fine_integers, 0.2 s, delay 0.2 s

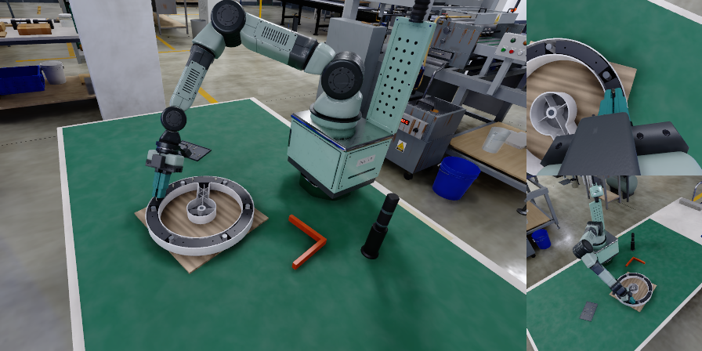R 551 -137 56, 40 36 -84, 66 -76 -1, 6. Camera 659 572 616, -45 -68 -58, -85 52 6
55119,-13740,5639,-26546,-9875,-7734,599

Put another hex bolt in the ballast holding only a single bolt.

55115,-13743,5644,-26545,-9872,-7731,2099
